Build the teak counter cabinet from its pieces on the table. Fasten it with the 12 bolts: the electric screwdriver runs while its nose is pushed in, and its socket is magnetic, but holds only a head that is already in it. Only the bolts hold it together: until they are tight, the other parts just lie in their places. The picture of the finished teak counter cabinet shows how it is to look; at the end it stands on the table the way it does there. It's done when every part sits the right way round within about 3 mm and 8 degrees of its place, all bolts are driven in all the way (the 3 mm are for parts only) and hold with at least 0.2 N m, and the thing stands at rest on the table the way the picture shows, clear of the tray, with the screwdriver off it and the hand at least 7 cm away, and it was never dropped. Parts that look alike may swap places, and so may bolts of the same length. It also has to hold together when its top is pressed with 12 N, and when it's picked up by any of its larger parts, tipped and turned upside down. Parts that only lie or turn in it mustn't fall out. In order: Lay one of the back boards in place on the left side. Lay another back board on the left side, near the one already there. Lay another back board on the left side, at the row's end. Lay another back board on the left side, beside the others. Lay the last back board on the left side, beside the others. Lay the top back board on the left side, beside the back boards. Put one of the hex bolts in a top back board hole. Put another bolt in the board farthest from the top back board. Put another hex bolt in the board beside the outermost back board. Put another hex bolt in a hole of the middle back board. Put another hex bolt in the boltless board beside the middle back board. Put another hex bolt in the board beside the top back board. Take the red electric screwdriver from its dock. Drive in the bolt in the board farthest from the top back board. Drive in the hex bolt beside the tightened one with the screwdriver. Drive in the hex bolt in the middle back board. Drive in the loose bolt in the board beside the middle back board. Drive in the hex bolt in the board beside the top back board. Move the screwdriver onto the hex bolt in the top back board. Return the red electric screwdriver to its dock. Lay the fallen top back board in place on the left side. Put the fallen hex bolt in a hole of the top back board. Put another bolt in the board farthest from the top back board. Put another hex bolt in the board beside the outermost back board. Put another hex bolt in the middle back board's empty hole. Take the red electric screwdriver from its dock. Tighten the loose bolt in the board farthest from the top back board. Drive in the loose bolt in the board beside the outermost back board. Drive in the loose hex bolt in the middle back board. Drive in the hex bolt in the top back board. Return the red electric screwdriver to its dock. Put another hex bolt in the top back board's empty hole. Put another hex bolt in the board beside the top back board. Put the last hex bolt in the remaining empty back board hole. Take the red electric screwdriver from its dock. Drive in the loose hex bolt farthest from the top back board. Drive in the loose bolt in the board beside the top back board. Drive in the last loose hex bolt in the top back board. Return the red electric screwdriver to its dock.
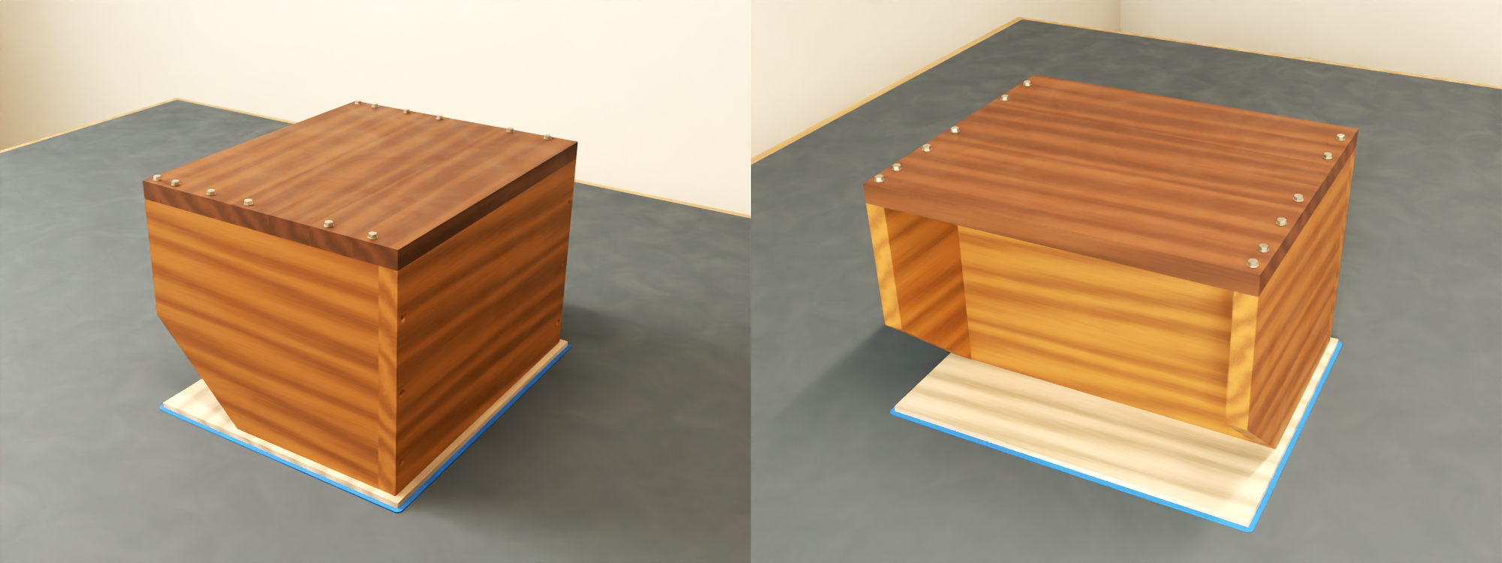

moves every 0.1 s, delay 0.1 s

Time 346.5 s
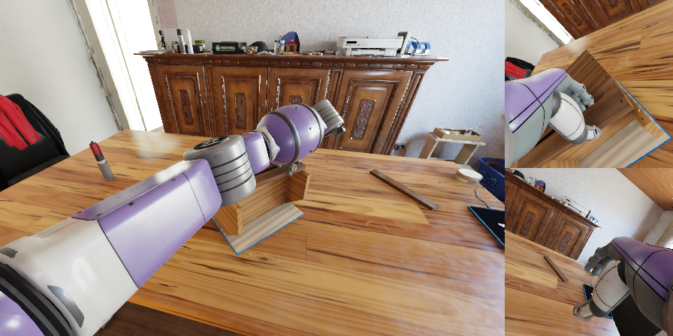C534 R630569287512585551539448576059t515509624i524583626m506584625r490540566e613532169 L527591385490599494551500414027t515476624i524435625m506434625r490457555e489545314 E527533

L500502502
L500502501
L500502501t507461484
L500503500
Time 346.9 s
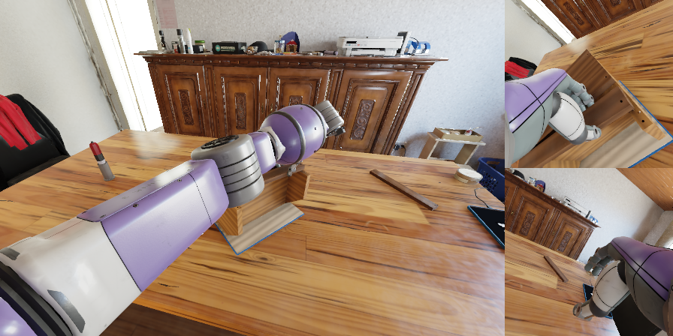C534 R630569287512585551539448576059t515509624i524583626m506584625r490540566e613532170 L527592385489599494552500415027t515476624i524435625m506434625r490457555e492544313 E527533

hold
L500501500i496520492
L500501500
hold
Li498520493
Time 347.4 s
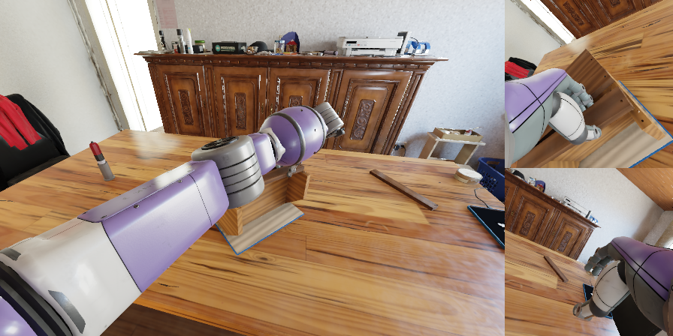C534 R630569287512585551539448576059t515509624i524583626m506584625r490540566e613532170 L527592386489599494552501414027t515476624i522435625m506434625r490457555e492545313 E527533

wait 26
L500501500500499499500t506465487i499518493m500517492
Lt503483496i499508498m500508497
Lt500501500i499500500m499500500
L500501500i499499500m499499500
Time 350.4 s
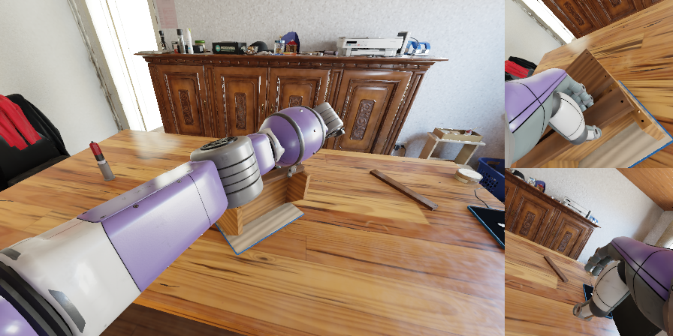C534 R630569287512585551539448576059t515509624i524583626m506584625r490540566e613532170 L527592386489599494552501415028t515477625i523435625m507434625r490457555e491545313 E527533

Lt500501500i500498500m500498500
Lt501500500i500497500m500497500
Lt501502499i500496500m500495500
Lt501504499i500494500m500490500r500502504
Lt501503500i501495500m500489501r500503506
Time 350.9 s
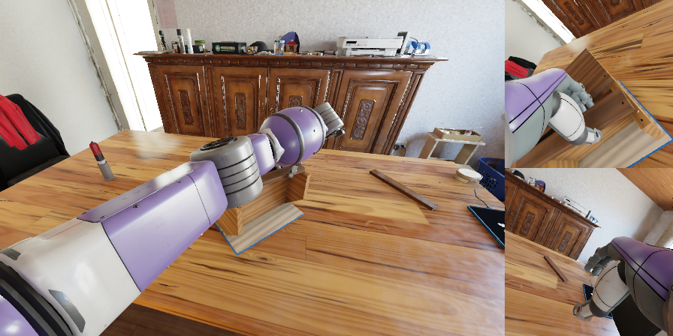C534 R630569287512585551539448576059t515509624i524583626m506584625r490540566e613532170 L527593385489599494552501415033t515480625i522431626m506433624r490457555e491545313 E527533

Lt501500500m500489501r500502508
Lt500498501m500491502
Lt500498500m501491502r500500504
Lt500498500m501494502
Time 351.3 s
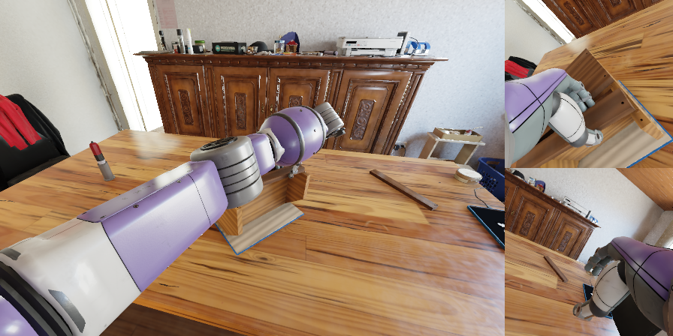C534 R630569287512585551539448576059t515509624i524583626m506584625r490540566e613532170 L527592385489599494552501415041t515482624i523426626m506426624r490460563e491545313 E527533

L498501502r500500502
hold
L498501503
Lm500493501
hold
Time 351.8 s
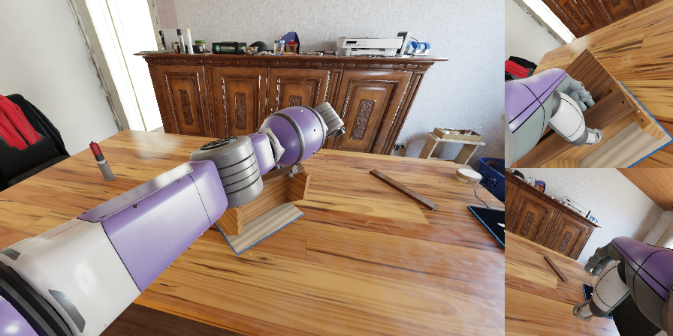C534 R630569287512585551539448576059t515509624i524583626m506584625r490540566e613532170 L527592386489599494552501415039t516481624i523426626m506426625r490460566e491545313 E527533

hold
Lm500492502
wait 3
L498501502500500500500t500502500i500498500m501489501
L498500501503500501500
L498500500506499501500m501489501
L499499499510498502500m500490501
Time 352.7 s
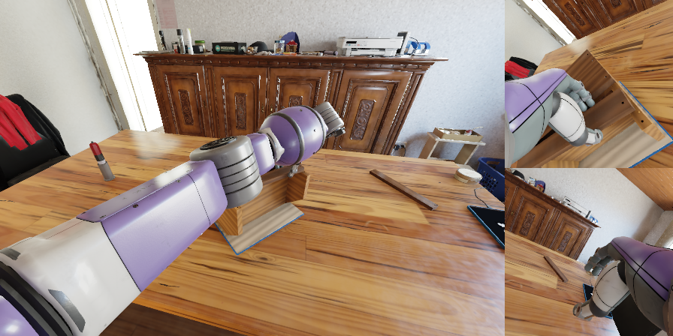C534 R630569288512585551539448576059t515509624i524583626m506584625r490540566e613532170 L527592386489599496552503415042t515482624i523425626m506424625r490460566e490545314 E527533

L499498498513498502500m500491501
L500498496514498502500
L499497497514498502500m500494501
L499498499510498502500m500503500
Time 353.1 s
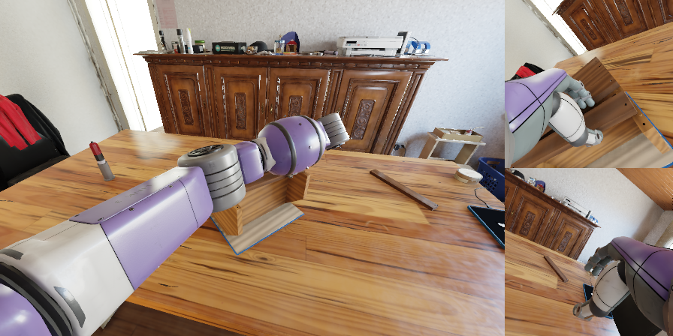C534 R630569287512585551539448576059t515509624i524583626m506584625r490540566e613532169 L527591385486598513555519418047t515482624i523424626m507416626r490460566e484550316 E527533

L498499502506499502500m500508499e497499501
L496499505503500501500m500508499
L494500507m500505499
L494500507
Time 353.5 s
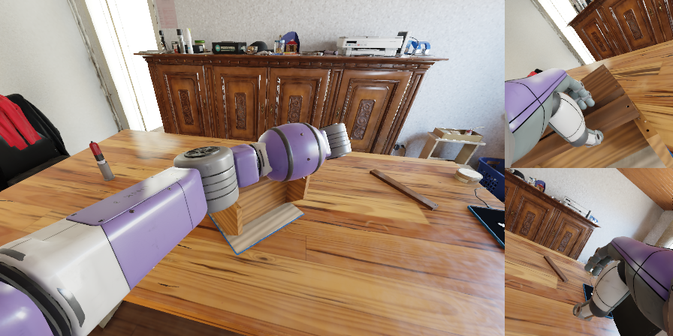C534 R630569287512585551539448576059t515509624i524583626m506584625r490540566e613532169 L526590386483596524555529422045t515483624i523424626m507422626r490460566e482550316 E527533

L496500507
L497500505
L498500503
L498500503
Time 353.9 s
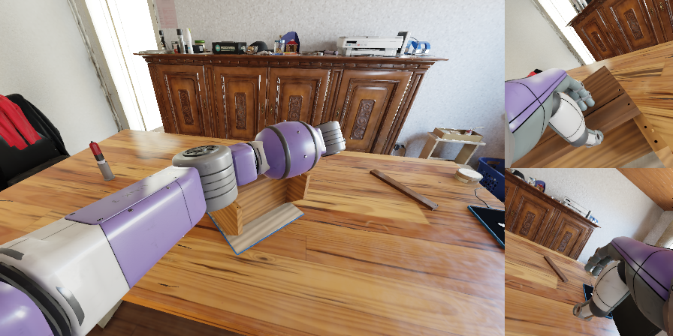C534 R630569287512585551539448576059t515509624i524583626m506584625r490541566e613532169 L524590389483596524555529422044t515483624i523424626m507423625r490460566e482550316 E527533

L498500502
hold
L501499499
L502496498t499499500
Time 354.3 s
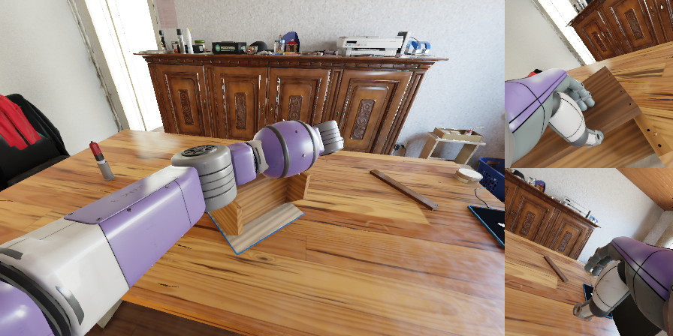C534 R630569287512585551539448576059t515509624i524583626m506584625r490540566e613532169 L523590389483596524555529422044t516483624i523424626m507423625r490460566e481550317 E527533

L503490496
L503479496
L502470498
L501472499
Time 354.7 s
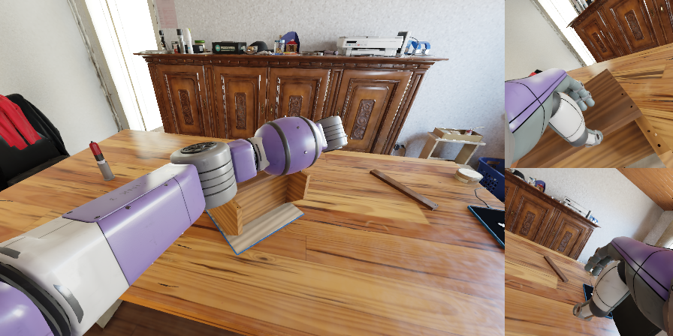C534 R630569287512585551539448576059t515509624i524583626m506584625r490540566e613532169 L524585388483596524555529422044t515483624i523424626m507423625r490460566e481548317 E527533

L501481499
L501491499
hold
hold
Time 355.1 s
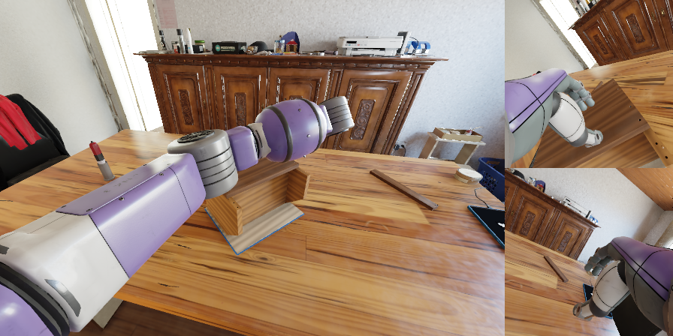C534 R630569287512585551539448576059t515509624i524583626m506584625r490540566e613532169 L524576388483596524555529422044t515482624i523424626m507423625r490460566e482544317 E527533

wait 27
B501499501
B507497503
B516493507
B526488511
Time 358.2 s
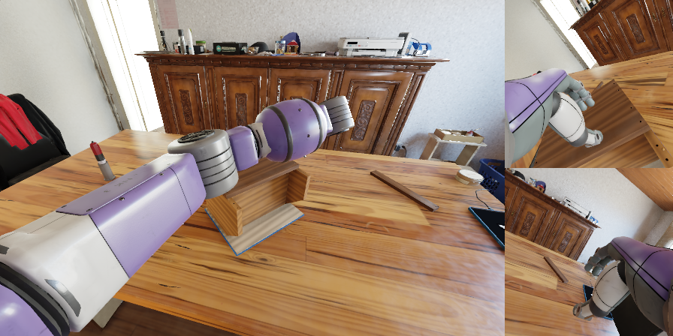C534 R630568288512585552539448576059t515509624i524583626m506584625r490540566e613532169 L525576388484596524555529422044t515482624i523424626m507423625r490460566e482544318 E527533

L502502503 B535484515
B543480518
B550477522
B554475524
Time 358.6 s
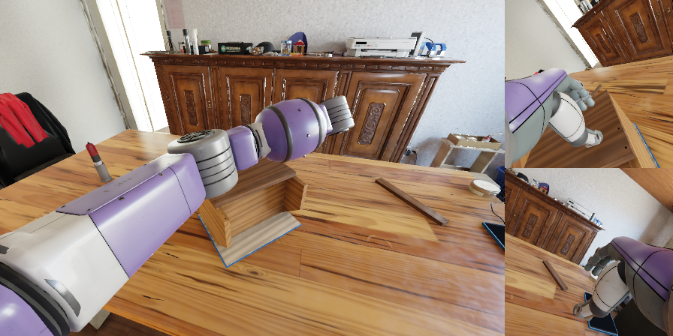C534 R630568287512585551539448576059t515509624i524583626m506584625r490540566e611532167 L525576388484596524555529422044t515482624i523424626m507423625r490460566e480544316 E527533

B557474525
B559474526
B560473527
B560473526
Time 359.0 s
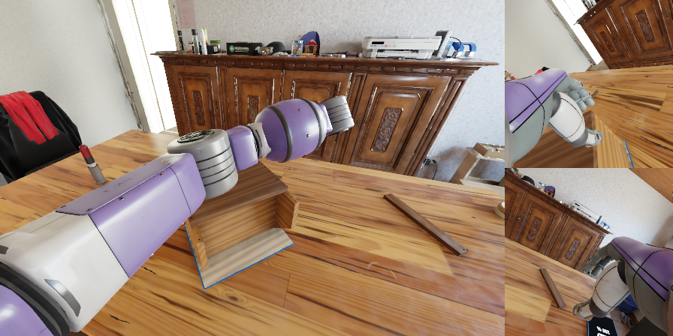C534 R630569287512585551539448576059t515509624i524583626m506584625r490540566e610532166 L524576388483596524555529422044t515482624i523424626m507423625r490460566e480544316 E527533

B558474525
B553476523
B546479520
B540482518
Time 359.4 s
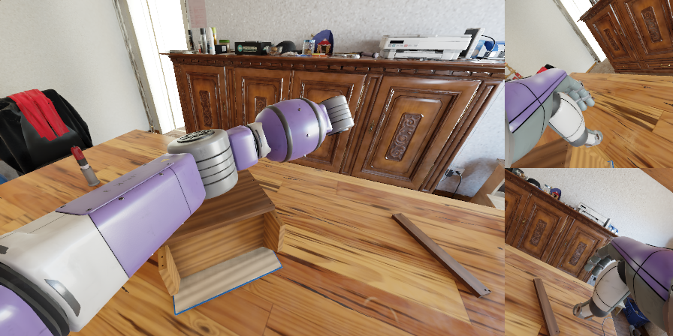C534 R630569287512585551539449576059t515509624i524583626m506584625r490540566e610532166 L524577388483596523555529422044t515482624i523424626m507423625r490460566e479544315 E527533

B533485515
B524489511
B514493506
hold
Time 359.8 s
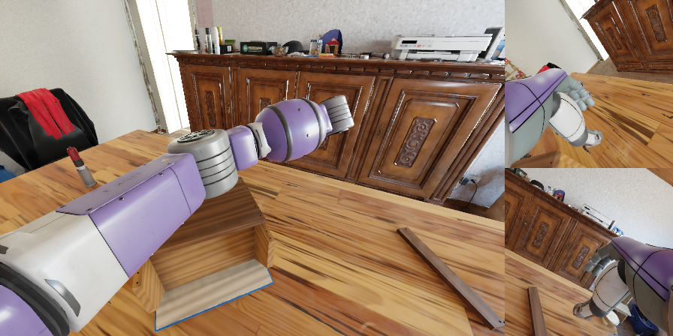C534 R630569287512585551539449576059t515509624i524583626m506584625r490541566e611532168 L524577388483596523555529422044t515482624i523424626m507423625r490460566e480544316 E527533

hold
hold
hold
hold
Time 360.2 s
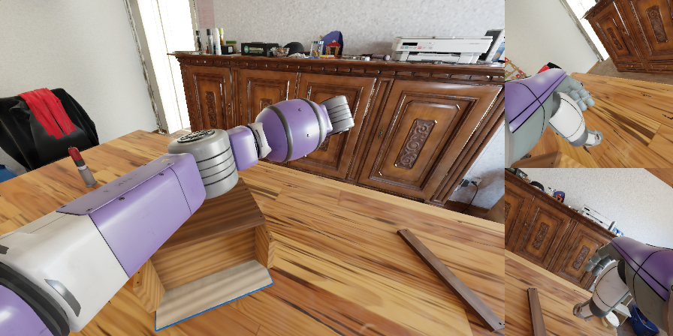C534 R630568287512585551539448576059t515509624i524583626m506584625r490540566e613532170 L524576388483596524555529422044t515482624i523424626m507423625r490460566e482544318 E527533

hold
hold
hold
hold
hold
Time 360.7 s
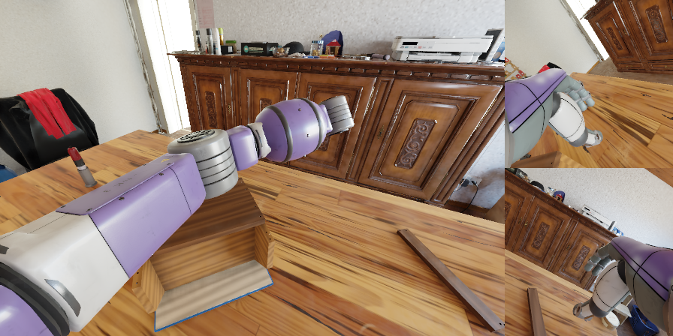C534 R630569287512585551539448576059t515509624i524583626m506584625r490541566e613532169 L524576388483596524555529422044t515482624i523424626m507423625r490460566e482544317 E527533

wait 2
E490501
E465505
E432509
E400514
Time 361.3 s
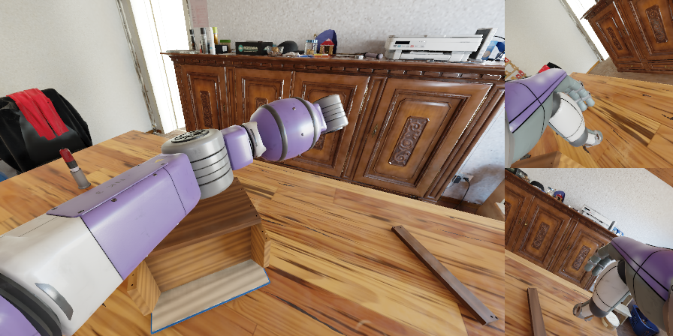C534 R627568293510585552536448578059t515509624i524583626m506584625r490540566e616532175 L517576389482596523559529424044t515482624i523424626m507423625r490460566e477544316 E525534

E377517
E364519
E367519
E383517
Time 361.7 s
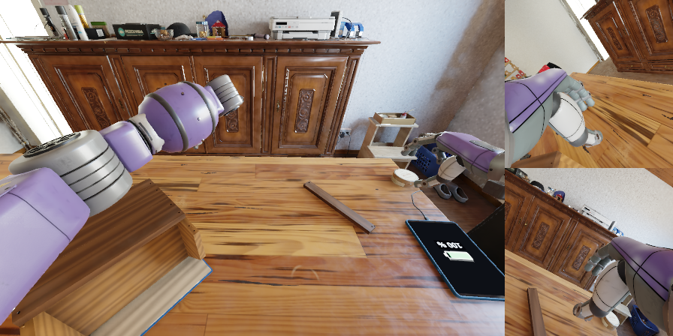C538 R582567345485585550496448586059t515509624i524583626m506584625r490540566e627530234 L440575378474596512587529460044t515482624i523424626m507423625r490460566e439542296 E497537

E413512
E449507
hold
hold
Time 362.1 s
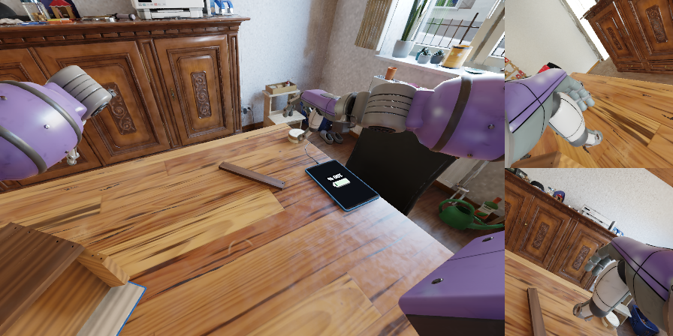C541 R526566368465585539460448576059t515509624i524583626m506584625r490540566e612529287 L383573340471596500596529500044t515482624i523424626m507423625r490460566e416541264 E472541

hold
hold
hold
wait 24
R499501501t500499500i500501500m500501500
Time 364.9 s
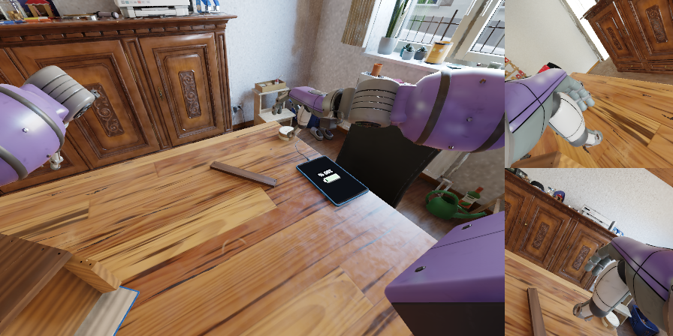C542 R522565369464585538458448575059t515509624i524583626m506584625r490540566e611529290 L380573336471596499596529503044t515482624i523424626m507423625r490460566e415541262 E471541

R496506503498503500500 L499497498501503497500
R493513507496507499500 L497495495502506493500
R487522512494511498500 L494492492503509488500
R482530516492514497500 L493490491503512483500
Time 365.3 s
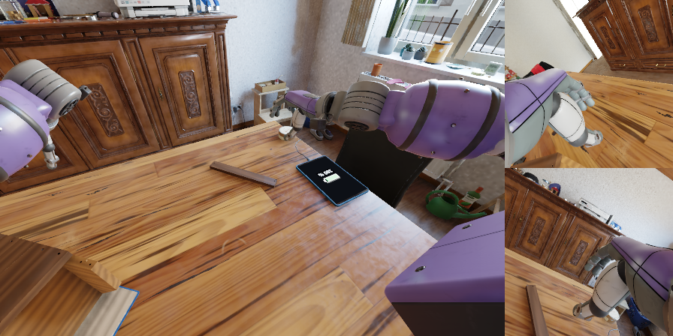C542 R520569371467587537463452579060t515509624i524584626m506585625r490540566e609538292 L379572335478598503598522497044t515482624i523424626m507423625r490460566e411541259 E471541

R478537518490516497500 L491487489504514480500
R477539520490518497500 L491487487505515479500
R478538520490518497500 L491487487505515479500
R478538519490518497500 L492487488505515480500
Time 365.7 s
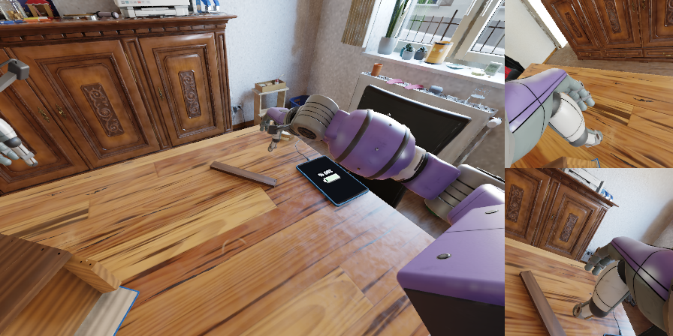C542 R511586379479593530483466593061t515509624i524584626m506585625r490541566e591565302 L377566330509599511597494477043t515482624i523424626m507424625r490460566e401540248 E471541

R478539520490518496500 L491487488505515480500
R477540521490519496500e444514515 L491487487506516479500
R476541521490519496500 L491488485509516479500
R477540522490519496500 L491489484510515480500
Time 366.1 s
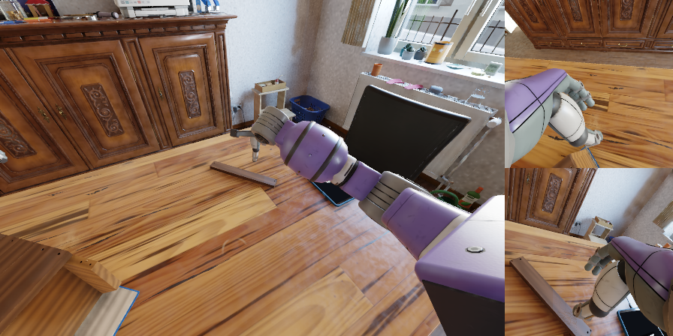C542 R501603387490598518507483598061t515509624i524584626m506585625r490541566e567576309 L374560325541590513583469453043t515482624i523424626m507424625r490460566e395539241 E471541

R479539521491518497500 L491490485510514482500
R481536519492517497500 L492490486511514483500
R483531516493515497500 L492490483512514483500
R487523513495512498500 L492491481513513483500
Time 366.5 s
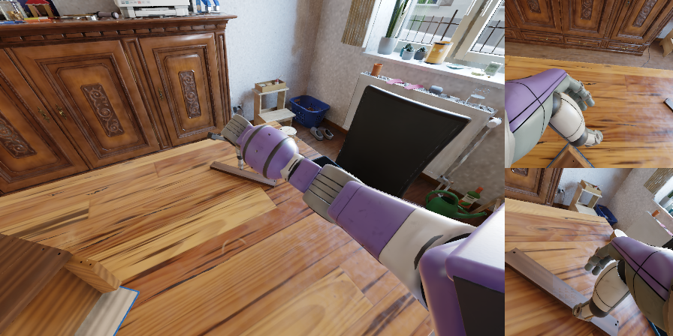C542 R492620395498600504532497595061t515509624i524584626m506585625r490541566e540575313 L372555318567573515560459431043t515482624i523424626m507424625r490460566e393539236 E471541

R493513508497507498500 L493492478515511485500
R498505504 L493493475517509487500
L493496472519505493500
L494498469520501499500e488536453
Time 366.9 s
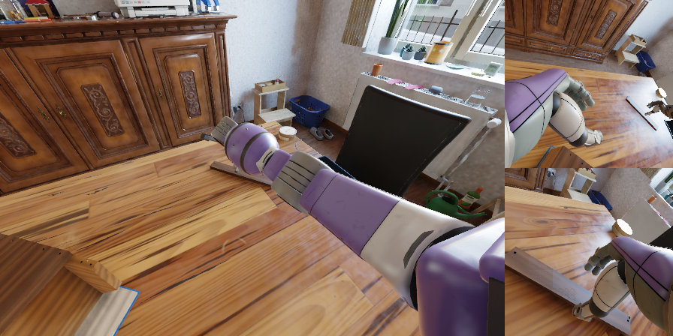C542 R489625398500600499540501592061t515509624i524584626m506585625r490541566e524567314 L369551309583554518540468414043t515482624i523424626m507424625r490460566e391540232 E471541

L496501469518497507500
L499504472515494513500
L502506477511492519500
L503509480508491522500
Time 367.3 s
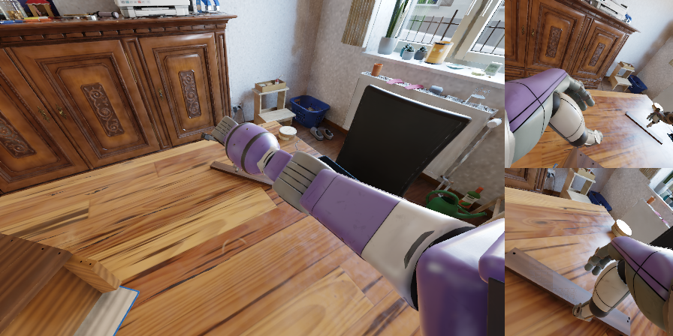C542 R490624398500600500540500592061t515509624i524584626m506585625r490541566e525568314 L367551296573558537547496412043t515482624i523424626m507424625r490460566e387555210 E471541

L504510483506491523500
L504511485505492524500
L505511487503494524500
L505511490500495523500
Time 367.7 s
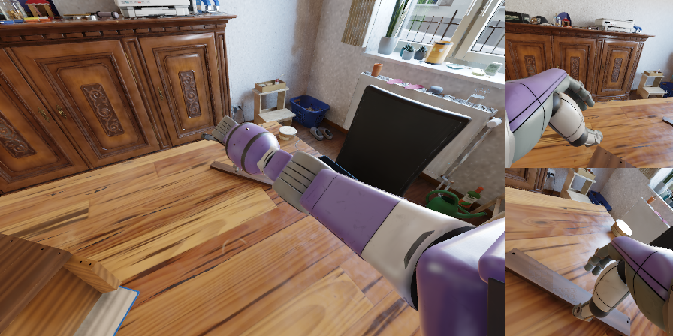C542 R490624398500600500540500592061t515509624i524584626m506585625r490541566e525568314 L367556290542575550555523420043t515482624i523424626m507424625r490460566e388559187 E471541

R500501500 L505511491499495524500
L506512491499495525500
L506512491499496524500
L505511492499496521500
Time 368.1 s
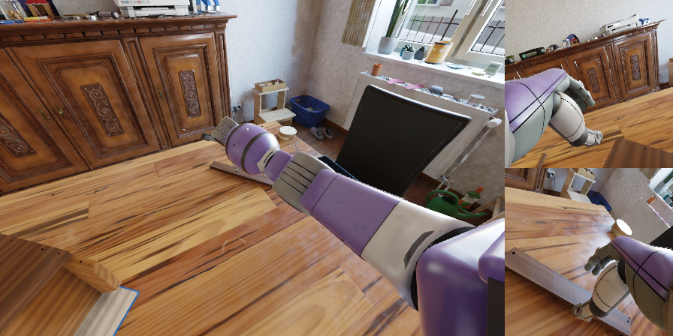C542 R490624398500600500540500592061t515509624i524584626m506585625r490541566e525568314 L369562286508585552549542424043t515482624i523424626m507424625r490460566e391554173 E471541

L503508494500496516500
L501505496500497511500
L501503498499499506500
hold
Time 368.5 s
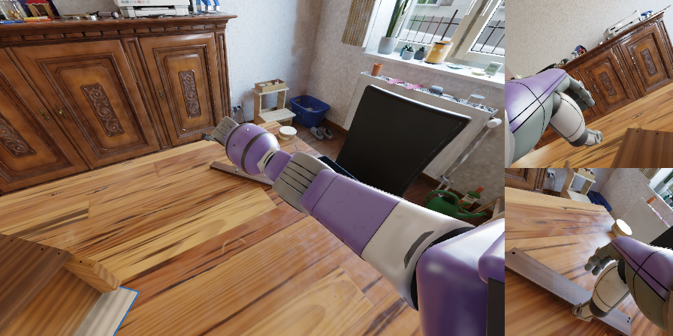C542 R490624398500600500540500592061t515509624i524584626m506585625r490541566e525568314 L369565283486585551542552426043t515482624i523424626m507424625r490460566e394558169 E471541

L500501500500500500500
hold
hold
hold
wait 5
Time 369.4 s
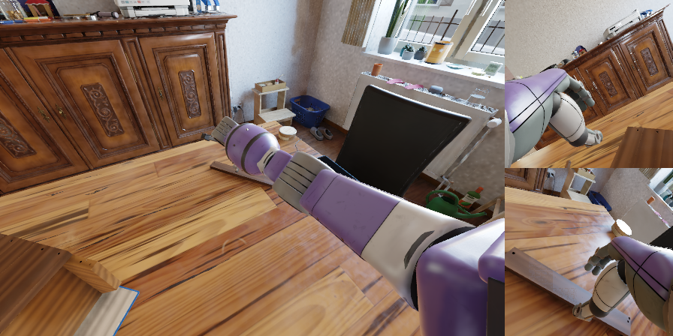C542 R490624398500600500540500592061t515509624i524584626m506585625r490541566e525568314 L369565283486585551542552426043t515482624i523424626m507424625r490460566e394559169 E471541

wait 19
R500504500
R499508500
R499513499
R499517499
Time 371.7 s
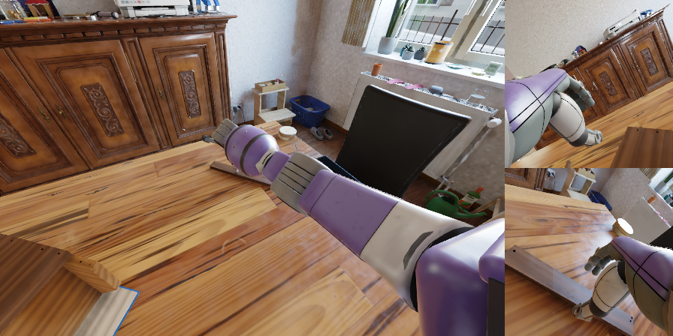C542 R489627398500600500540500592061t515509624i524584626m506585625r490541566e524568314 L369565283486585551542552426043t515482624i523424626m507424625r490460566e394559169 E471541

R499519499
R499516499
R500513500
R500510500
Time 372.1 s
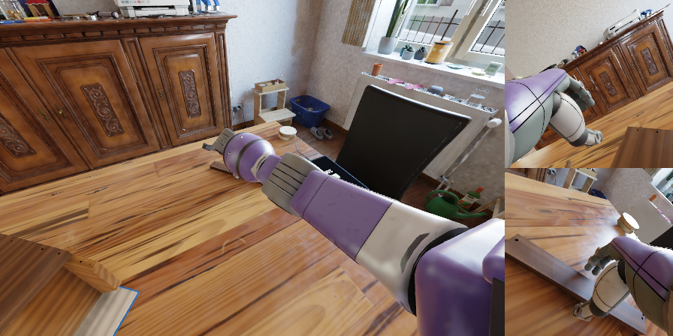C542 R489634397500600500540500592061t515509624i524584626m506585625r490541566e519567312 L369565283486585551542552426043t515482624i523424626m507424625r490460566e394559169 E471541

R500506500e492494499
R500504499e494495499
hold
hold
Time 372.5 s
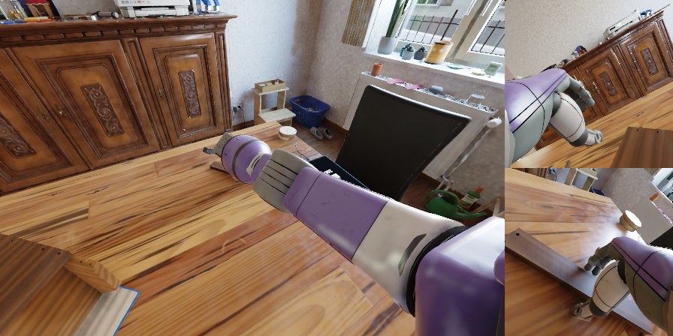C542 R489637397500600500540500592061t515509624i524584626m506585625r490541566e515565312 L369565283486585551542552426043t515482624i523424626m507424625r490460566e394559169 E471541

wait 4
Rt500505500i500496500m500495500
hold
Rt500505500i500495500m500495500
Rt500504500i500495500m500495500
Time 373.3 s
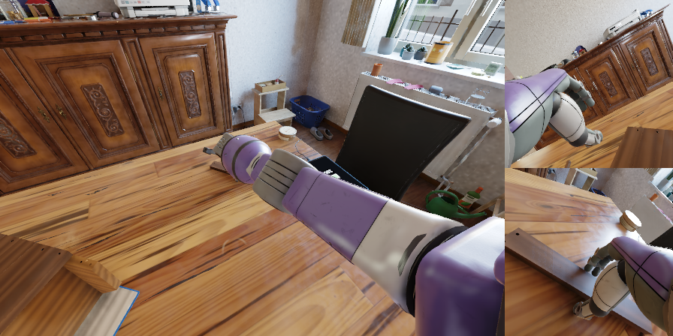C542 R489637397500600500540500592054t515512624i524581626m506581625r490541566e515565312 L369565283486585551542552426043t515482624i523424626m507424625r490460566e394559169 E471541

Rt500504500i500495500m500495500
Rt500504500i500494500m500495500
Rt500504500i500494500m500495500
Rt500504500i500494500m500495500
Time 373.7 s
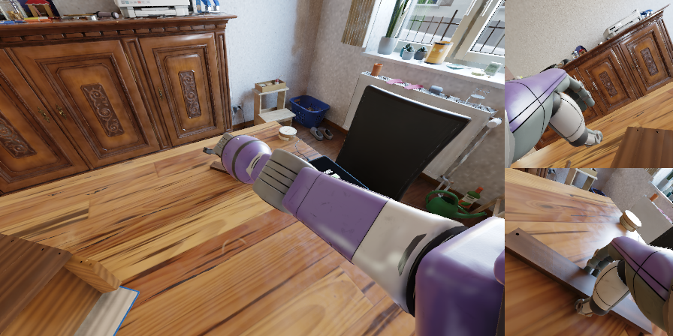C542 R489637397500600500540500592044t515517624i524575626m506575625r490541566e515565312 L369565283486585551542552426043t515482624i523424626m507424625r490460566e394559169 E471541

Rt500504500i500500499m500495500
Rt500504500i500501500m500494500
Rt500504500i500502500m500497500
Rt500501500i500499500m500499499
Rt501514497i499492499m500492497r500500499
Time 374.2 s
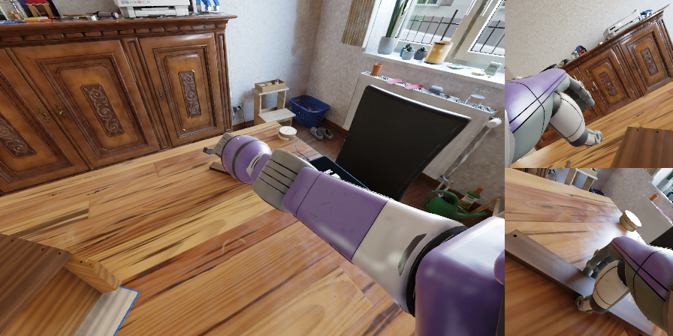C542 R489637397500600500540500592035t515521625i524573626m506570626r490541566e515565312 L369565283486585551542552426043t515482624i523424626m507424625r490460566e394559169 E471541

Rt502528491i498486496m499485494r500500497
Rt504537486i498482495m499481492
Rm499481492r500500497
Rt503536486i499482495m499479492r500500497
